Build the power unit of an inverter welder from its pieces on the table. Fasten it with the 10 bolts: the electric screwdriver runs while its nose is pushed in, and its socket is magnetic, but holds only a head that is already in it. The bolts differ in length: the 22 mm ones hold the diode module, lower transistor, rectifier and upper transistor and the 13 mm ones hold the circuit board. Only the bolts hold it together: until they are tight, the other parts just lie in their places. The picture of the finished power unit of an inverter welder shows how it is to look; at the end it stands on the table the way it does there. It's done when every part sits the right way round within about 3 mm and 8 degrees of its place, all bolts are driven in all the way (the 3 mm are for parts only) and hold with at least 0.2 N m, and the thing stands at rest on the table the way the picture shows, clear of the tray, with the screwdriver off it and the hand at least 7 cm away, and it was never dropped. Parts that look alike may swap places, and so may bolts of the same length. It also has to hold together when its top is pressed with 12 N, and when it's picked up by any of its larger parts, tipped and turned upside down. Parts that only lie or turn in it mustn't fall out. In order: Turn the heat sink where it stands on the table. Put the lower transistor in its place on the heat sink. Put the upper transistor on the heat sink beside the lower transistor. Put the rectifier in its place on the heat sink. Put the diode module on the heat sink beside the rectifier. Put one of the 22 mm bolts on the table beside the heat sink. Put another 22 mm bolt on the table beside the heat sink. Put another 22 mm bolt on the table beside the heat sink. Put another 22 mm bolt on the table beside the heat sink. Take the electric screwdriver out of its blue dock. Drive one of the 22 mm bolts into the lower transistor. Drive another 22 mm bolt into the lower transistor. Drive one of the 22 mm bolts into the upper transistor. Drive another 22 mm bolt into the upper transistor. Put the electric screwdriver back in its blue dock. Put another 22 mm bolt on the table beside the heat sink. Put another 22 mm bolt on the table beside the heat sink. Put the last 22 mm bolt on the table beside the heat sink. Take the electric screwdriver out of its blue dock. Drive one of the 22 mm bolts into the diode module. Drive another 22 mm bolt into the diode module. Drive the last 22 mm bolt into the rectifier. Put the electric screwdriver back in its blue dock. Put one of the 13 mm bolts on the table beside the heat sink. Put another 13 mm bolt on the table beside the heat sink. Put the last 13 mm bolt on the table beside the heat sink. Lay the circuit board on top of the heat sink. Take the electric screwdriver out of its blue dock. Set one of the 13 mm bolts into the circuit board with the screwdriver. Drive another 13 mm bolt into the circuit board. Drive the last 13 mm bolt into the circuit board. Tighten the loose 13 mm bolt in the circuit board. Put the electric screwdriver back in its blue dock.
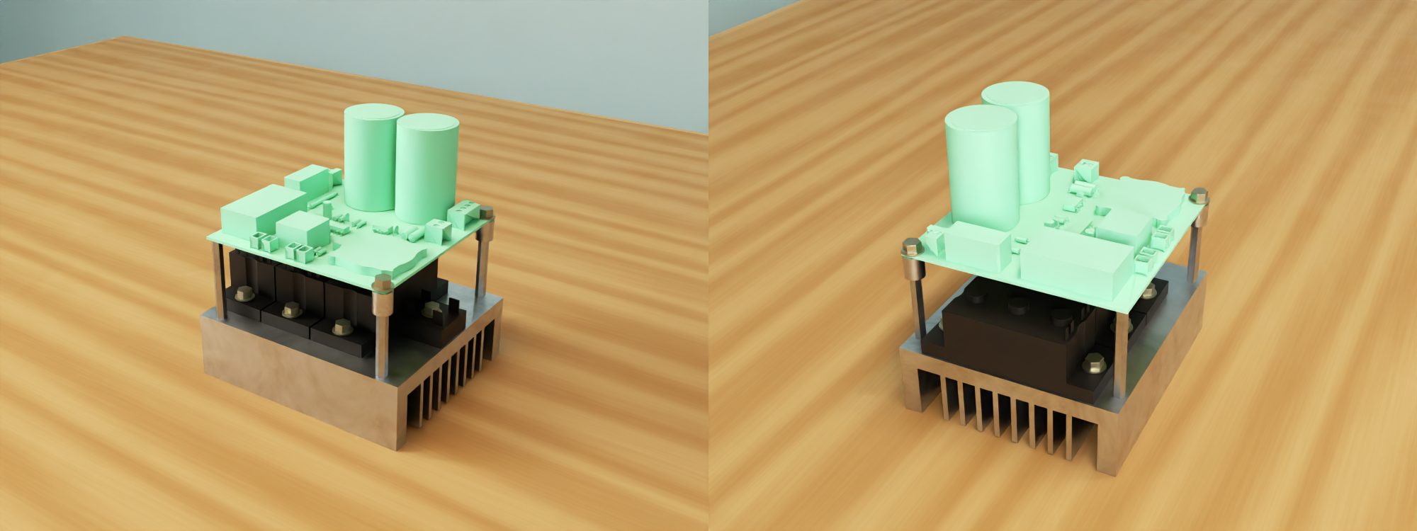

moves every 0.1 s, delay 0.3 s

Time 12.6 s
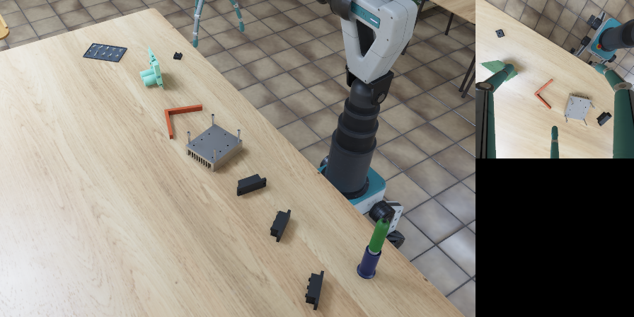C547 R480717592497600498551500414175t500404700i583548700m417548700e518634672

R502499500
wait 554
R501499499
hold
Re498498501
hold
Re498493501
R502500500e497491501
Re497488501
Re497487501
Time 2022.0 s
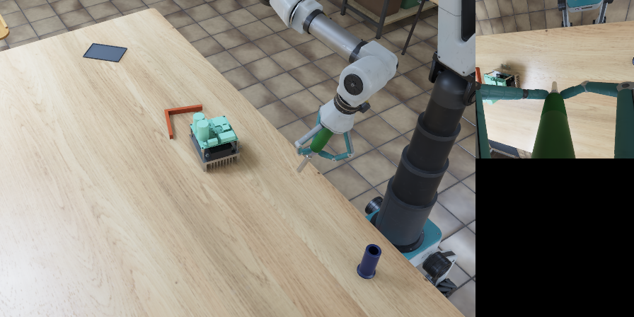C547 R547734472470594516501517401023t500482665i515508666m484509666e525649538

R462492547519466500500e496479540
R465493549519466499500i478490485
R468494551520467499500
R471494553520467498500e502484544
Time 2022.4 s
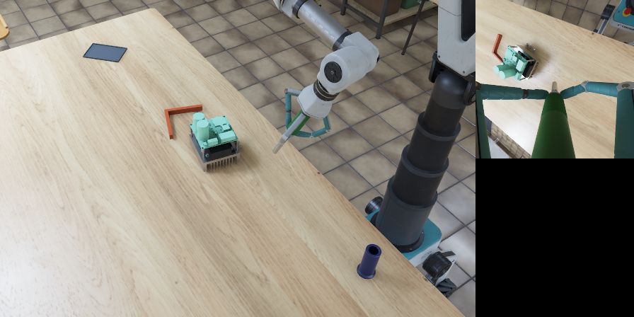C547 R532731487463591520539535415023t500482665i515508666m484509666e523642550

R473495554521468498500
R476495554522468498500m523489486
R479496554523469497500
R480497554523470497500e509490542
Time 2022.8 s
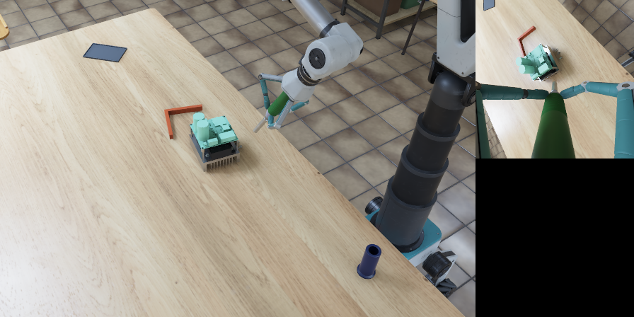C547 R519729505456586524568550446023t500483665i515509666m484509666e523636564

R482502551522472497500e510499543
R486509546520474497500t500515491e512513543
R492519540514478499500e515528547
R498528535508481502500e520538551
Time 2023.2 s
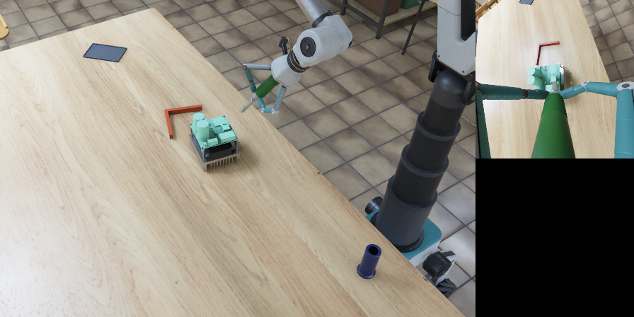C547 R511728523449581528582556487023t500483665i515509666m484509666e525632578

R507537532498483506500m523490486e529545559
R515545529490484511500e539547565
R522549530483484515500e547540566
R526552531480483518500i477490485e552532563
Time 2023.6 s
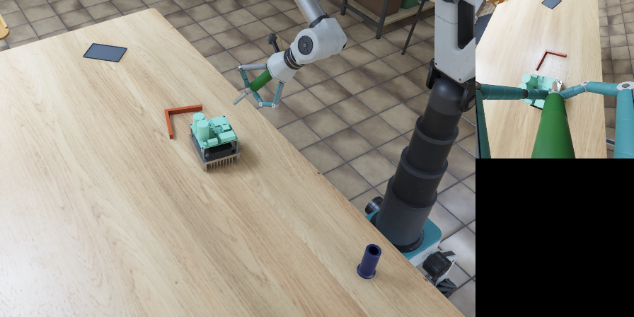C547 R507736536443578527582555516023t500483665i515509666m484509666e529639592

R529554531478482519500
R529555531478481520500e542525540
R529554528479482519500e532530525
R527552524482484517500e526537512
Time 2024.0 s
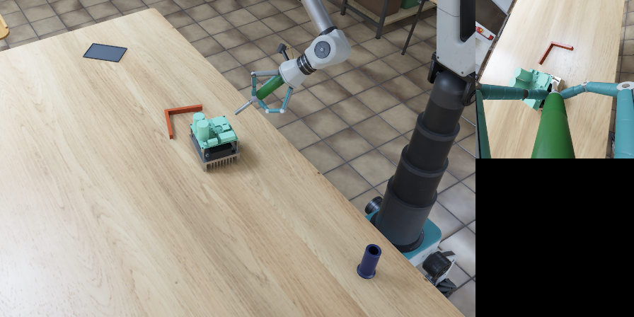C547 R511751544427569502568571518023t500483665i515509666m484510666e542654612

R523545518486488515500e520538502
R517537512491491512500t500514491
R512526507495495508500i477490485
R508517503498497505500
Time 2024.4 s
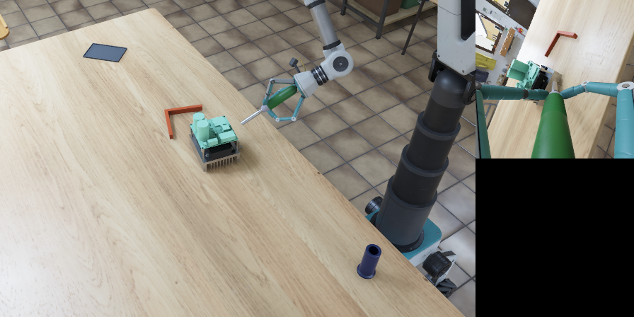C547 R519767551416548474547588512022t500483665i515509666m484510666e553664620

R505509501
hold
R502500500
hold
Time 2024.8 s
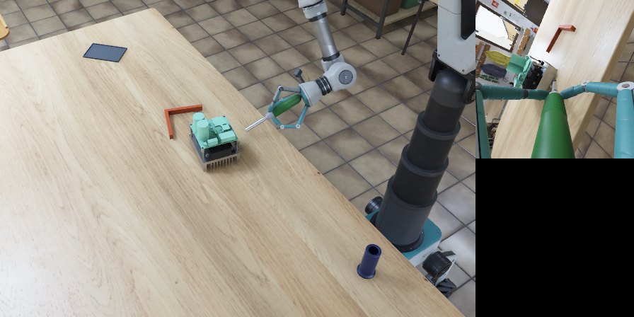C547 R522776553414538466537593509022t500483665i515509666m484510666e557675618

hold
hold
hold
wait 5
Ri477491484
